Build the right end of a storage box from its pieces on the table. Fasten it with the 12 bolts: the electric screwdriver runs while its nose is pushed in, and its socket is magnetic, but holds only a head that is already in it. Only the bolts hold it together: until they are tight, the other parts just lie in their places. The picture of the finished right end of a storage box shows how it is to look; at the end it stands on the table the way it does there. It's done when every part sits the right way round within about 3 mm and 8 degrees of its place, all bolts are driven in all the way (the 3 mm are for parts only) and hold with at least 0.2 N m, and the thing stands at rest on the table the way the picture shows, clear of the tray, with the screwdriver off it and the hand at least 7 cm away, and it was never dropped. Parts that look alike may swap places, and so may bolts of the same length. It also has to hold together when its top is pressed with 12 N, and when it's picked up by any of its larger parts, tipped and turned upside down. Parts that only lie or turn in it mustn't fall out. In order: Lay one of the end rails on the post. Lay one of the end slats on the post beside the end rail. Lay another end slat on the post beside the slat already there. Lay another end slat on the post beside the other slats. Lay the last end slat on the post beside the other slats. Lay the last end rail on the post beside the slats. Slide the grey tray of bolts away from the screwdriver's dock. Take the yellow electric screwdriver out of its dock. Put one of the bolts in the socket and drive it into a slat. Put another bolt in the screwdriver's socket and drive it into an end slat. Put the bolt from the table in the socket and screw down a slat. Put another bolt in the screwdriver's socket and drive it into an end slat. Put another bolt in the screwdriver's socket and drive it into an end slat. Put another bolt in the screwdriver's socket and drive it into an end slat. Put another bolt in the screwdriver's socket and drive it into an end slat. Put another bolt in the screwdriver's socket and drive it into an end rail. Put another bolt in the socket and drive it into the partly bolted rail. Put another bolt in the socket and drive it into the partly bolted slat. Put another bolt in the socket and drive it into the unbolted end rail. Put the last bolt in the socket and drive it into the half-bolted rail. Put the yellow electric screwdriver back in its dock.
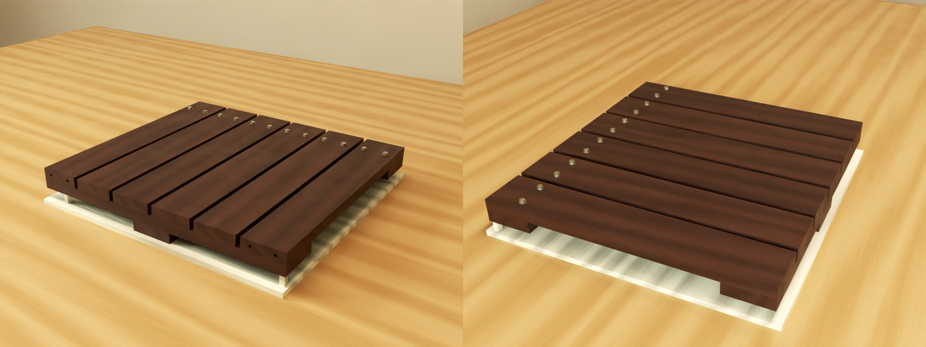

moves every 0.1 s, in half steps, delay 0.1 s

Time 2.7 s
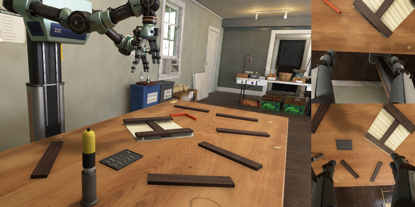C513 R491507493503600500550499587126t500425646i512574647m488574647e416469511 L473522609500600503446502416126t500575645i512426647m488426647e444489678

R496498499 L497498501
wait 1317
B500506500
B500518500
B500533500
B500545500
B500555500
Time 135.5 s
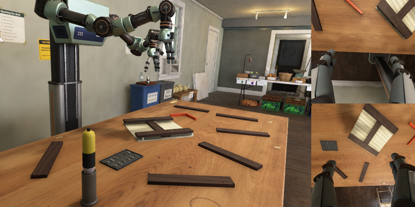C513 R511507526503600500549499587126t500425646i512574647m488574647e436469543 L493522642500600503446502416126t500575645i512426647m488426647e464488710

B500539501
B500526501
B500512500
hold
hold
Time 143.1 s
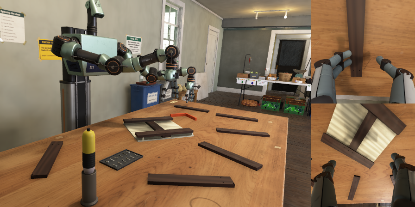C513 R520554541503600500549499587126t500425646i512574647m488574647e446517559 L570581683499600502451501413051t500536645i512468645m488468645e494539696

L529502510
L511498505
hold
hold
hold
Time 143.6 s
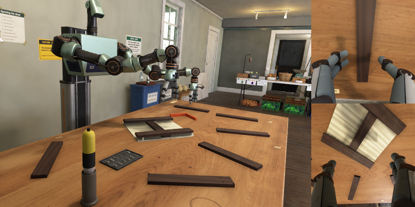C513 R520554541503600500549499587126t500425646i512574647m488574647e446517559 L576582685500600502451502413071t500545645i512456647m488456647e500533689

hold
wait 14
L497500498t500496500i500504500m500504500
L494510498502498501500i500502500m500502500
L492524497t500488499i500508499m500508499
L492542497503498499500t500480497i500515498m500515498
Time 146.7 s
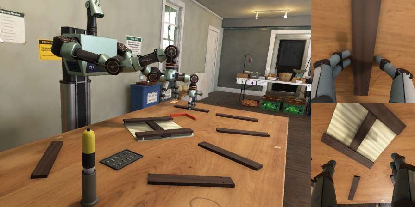C513 R520554541503600500549499587126t500425646i512574647m488574647e446517559 L574596684501600504452504413052t500536646i512466647m488466647e498537687

Lt500497499i500502499m500502499
Lt500489497i500506498m500507498
Lt500481494i500512496m500513496
Lt500478493i500514496m500515496
Lt500476493i500516496m500518496
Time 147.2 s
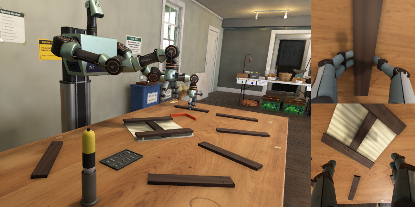C513 R520554541503600500549499587126t500425646i512574647m488574647e446517559 L574596684501600504452504413042t500531645i512471646m488471646e498537687

L494498501t500477493
L494486501i500517496
L496470502m500518495
L497450501
L496444499
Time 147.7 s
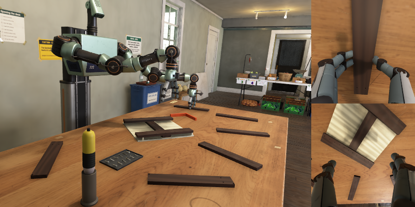C513 R521554541503600500549499587126t500425646i512574647m488574647e446517559 L574593685501600505452504413041t500530645i512471646m488471647e498537689

L496450499
L496464499
L496480499
hold
L496496499
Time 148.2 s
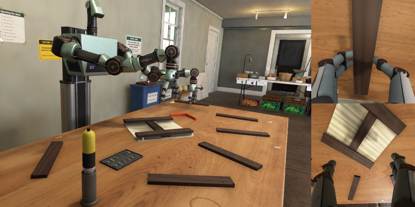C513 R520554541503600500549499587126t500425646i512574647m488574647e446517559 L574584685501600505452504413041t500530645i512471646m488471647e498536690

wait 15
Lt500479494
hold
hold
hold
hold
R494500498 L497494498
R493506488501502496500 L496492485500510500500
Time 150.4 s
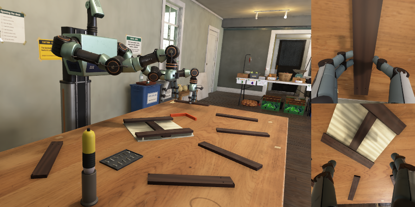C513 R520554541503600500549499587126t500425646i512574647m488574647e446517559 L574584685501600505452504413042t500530645i512472646m488471646e498536690

R492518476500504493500 L496488466499524502500
R492534454500508486500 L496480442498542503500
R493548438501514481500 L493472421498558503500
R493558423502516475500 L489470411498566503500
R491562420503516473500 L489472408498568503500
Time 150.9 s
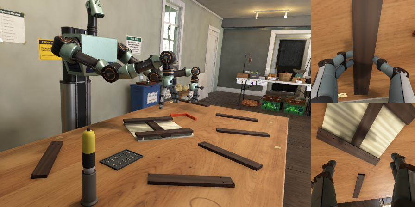C513 R520564529517599500556491582126t500425646i512574647m488574647e440530554 L573579670500600503421502439041t500530645i512472646m488471646e500536681

R487562422502516475500 L488474406497572505500
R488554432501514477500 L486474402495576504500
R491538448502510482500 L484474398495578504500
R493522464501506488500 L482472394494584501500
R495508482 L480472396494584501500
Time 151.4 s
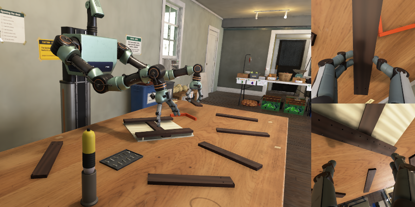C513 R518577512534594499562478575126t500425646i512574647m488574647e431541547 L572573646498600500400498505041t500530645i512472646m488471646e501535665

R496502495499502497500 L478476396494586501500
L474482401494586501500
L470486401493588500500
L467488409494582498500
L465492412494582498500
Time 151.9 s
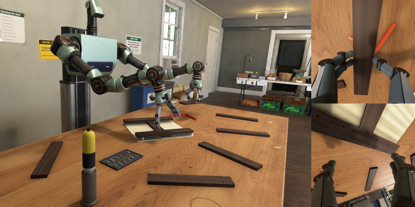C513 R518577512535594498563478575126t500425646i512574647m488574647e431542547 L569570622496600496428500569041t500530645i512472646m488471646e500533651

L462498412494584498500
L462502412494584498500
L457504409495586497500
L453506409495588497500
L448510412495588497500
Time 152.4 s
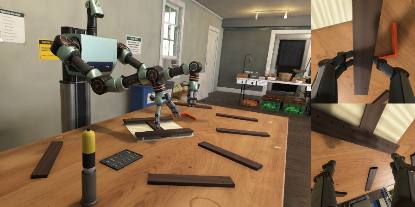C513 R518578512535594498563478575126t500425646i512574647m488574647e431542547 L560571595495600495505506600041t500530645i512472646m488471646e493532634

L447512417493588496500
L444516417493590496500
L444516422494586494500
L444518425496584495500
L449518435497574493500
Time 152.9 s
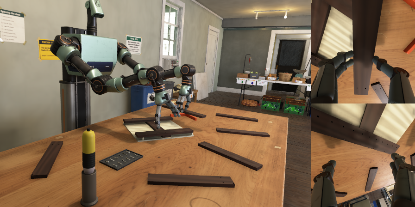C513 R518578512535594498563478575126t500425646i512574647m488574647e431542547 L547576570494600494575508566041t500530645i512472646m488471646e484533622

L457522445496560495500
L468528462498544496500
L483524482499524497500
L493520496
hold
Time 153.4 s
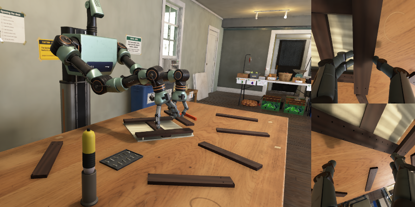C513 R518578512535594498563478575126t500425646i512574647m488574647e431542547 L540582560496600495593506536041t500530645i512472646m488471646e479534617

hold
hold
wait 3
L498498503500502500500
hold
hold
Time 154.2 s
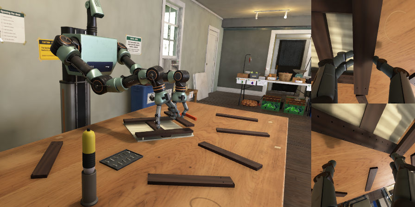C513 R518578512535594498563478575126t500425646i512574647m488574647e431542547 L540583560495600495593506536041t500530645i512472646m488471646e479534618

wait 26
Lm500518494
hold
hold
Lt500478493i500516496
hold
hold
hold
L497500501
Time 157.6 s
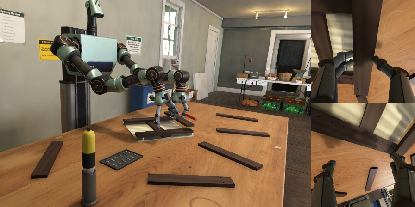C513 R518578512535594498563478575126t500425646i512574647m488574647e431542547 L540583560495600495593506536041t500530645i512472646m488472646e479534618

L497508501
L496514499499498497500m500518495
L494516501
L494514501
L496510502
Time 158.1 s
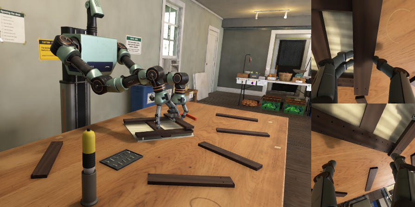C513 R518578512535594498563478575126t500425646i512574647m488574647e431542547 L540587560497600495593505537041t500530645i512472646m488472646e478535618

L496508502
L496506502
hold
hold
hold
hold
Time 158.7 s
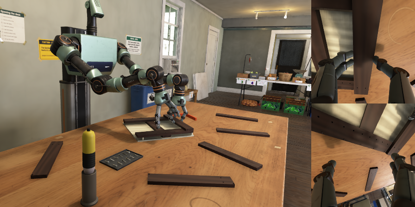C513 R518577512535594498563478575126t500425646i512574647m488574647e431542547 L539588560497600494593505537041t500530645i512472646m488472646e478535618

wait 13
L501498503
hold
hold
hold
hold
hold
Lt500480494i500515496m500516495
Lt500491498i500507499m500508498
Lt500501500i500499500m500499500
Lt500501500i500499500m500499500
hold
Lt500501500i500499500m500499500
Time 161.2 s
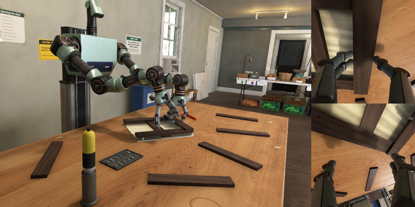C513 R518577512535594498563478575126t500425646i512574647m488574647e431542547 L540588560497600494593505537046t500532645i512469646m488469646e478535618

Lt500502500i500499500m500499500
L496496502i500499500m500499500
L496494502t500501500
L496486502
L496476502i500499500m500499500
L496466502
L496458502
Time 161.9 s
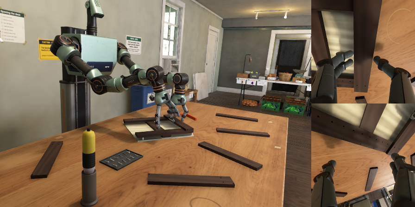C513 R518577512535594498563478575126t500425646i512574647m488574647e431542547 L540585560497600494593505537048t500534645i512468646m488468646e478535618

L496460502i500499500m500499500
L497466501
L499478502
L499488502
L498496503
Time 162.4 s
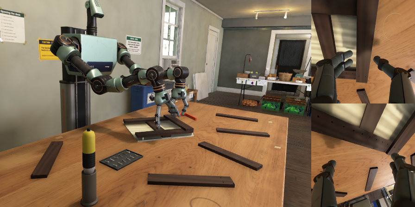C513 R518578512535594498563478575126t500425646i512574647m488574647e431542547 L539577560497600494593505537049t500534645i512468646m488467646e478534617

hold
hold
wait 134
B504501502
B512503508
B523505515
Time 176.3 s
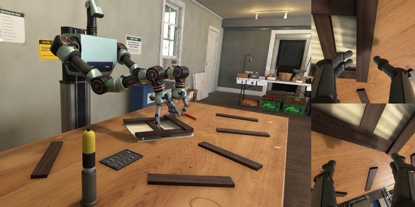C513 R519577512535594498562478575126t500425646i512574647m488574647e431542547 L540577560497600494593505537049t500534645i512468646m488467646e479534617

B534507522
B543509527
B550511532
B555513535
B555513536
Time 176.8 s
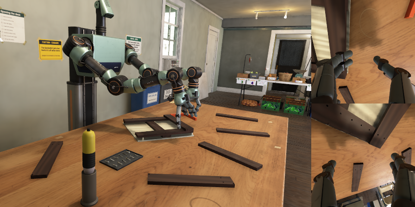C513 R546577517535594501556478580126t500425646i512574647m488574647e456542545 L563577567497600494589505545049t500534645i512467646m488467646e498533619

B555513535
B552512534
B548511531
B541510527
B533508522
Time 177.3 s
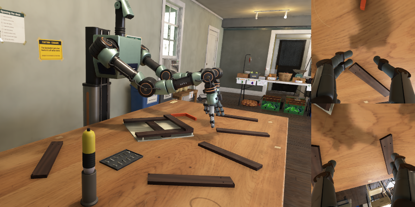C513 R590578532534594506544478587126t500425646i512574647m488574647e500542547 L600577583498600494582505556049t500534645i512467646m488467646e530534626

B522505515
B511502507
hold
hold
hold
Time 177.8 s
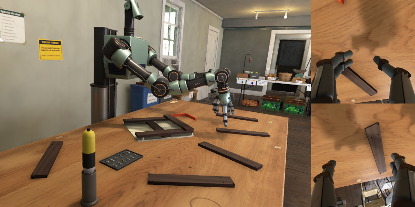C513 R601577537534594507541478588126t500425646i512574647m488574647e507543548 L609577589498600494580505559049t500534645i512467646m488467646e535534628

hold
hold
hold
hold
hold
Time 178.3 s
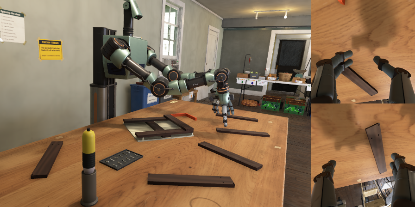C513 R601578537534594507541478588126t500425646i512574647m488574647e507542548 L610577588498600494580505559049t500534645i512467646m488467646e535534628

hold
hold
hold
hold
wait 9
R495498497
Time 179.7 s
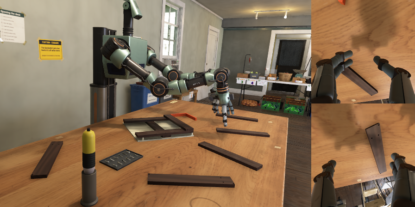C513 R601577537534594507541478588126t500425646i512574647m488574647e507542548 L609577588498600494580505559049t500534645i512467646m488467646e535534628

R489500483501504503500
R480502465500508507500t500506500i500494500m500494500
R470504444501510510500t500512500i500488500m500488500
R462508427501514513500
R457512416502516516500t500510499i500490499m500490499
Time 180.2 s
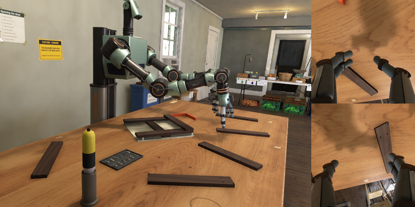C513 R595579525528596505549481585111t500435646i512563647m488563647e506543542 L609577588498600494580505559049t500534645i512467646m488467646e535534628

R455512412501518517500t500507500i500489500m500489500
R453510411499518516500t500506500i500489500m500489500
R453510411499518516500t500505500i500488500m500488500
R455510412499518516500t500506500i500490500m500490500
R455512412497518515500t500507500i500495500m500495500
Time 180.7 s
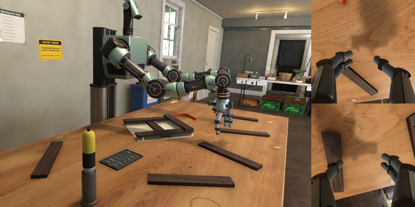C513 R584582504516599502564488576088t500444646i512549647m488549647e504541530 L609577588498600494580505559049t500534645i512467646m488467646e535534628

R457512416497518515500t500508500i500496500m500496500
R462510427497516512500i500499500m500499500
R470506444498512511500i500493500m500493500
R479502467498506506500t500512500i500487499m500487499
R490498486498502503500t500521498i500481498m500481498
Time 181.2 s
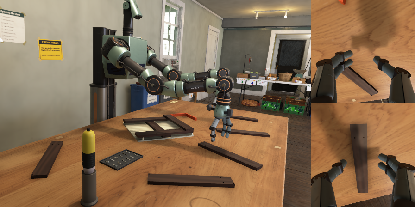C513 R574585484504600499574498567069t500454646i512540647m488540647e503535519 L609577588498600494580505559049t500534645i512467646m488467646e535534628

Rt500500499i500504500m500504500
Rt500494500
hold
hold
hold
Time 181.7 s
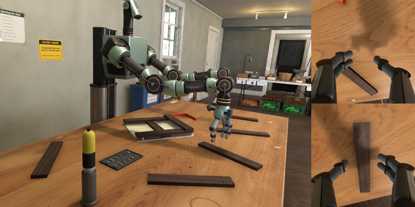C513 R574586483503600499574499567071t500455646i512544647m488544647e503535518 L609577588498600494580505559049t500534645i512467646m488467646e535534628

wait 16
R497498501t500501500i500498500m500498500
R497508501t500502500
R497520501501500498500t500509500i500493500m500493500
R496536499t500517498i500487499m500487499
R494546498502502497500t500524495i500481497m500481497
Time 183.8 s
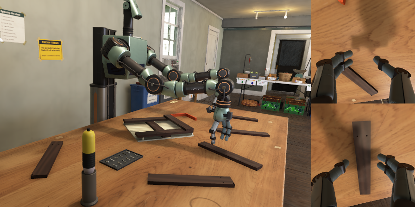C513 R574589483504600499574498567063t500460646i512540647m488540647e503535518 L609577588498600494580505559049t500534645i512467646m488467646e535534628

R494546501t500497500i500501500m500501500
R498536503
R499520504
R501512503
Ri500502500m500502500
